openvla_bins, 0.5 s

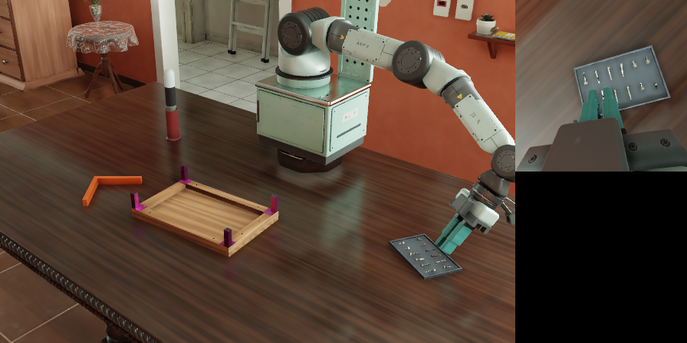R 412 161 1364, -55 79 25, -23 -44 87, 10. Camera 815, 0 -89 -46

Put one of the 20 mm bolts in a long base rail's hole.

129 134 130 128 128 129 26
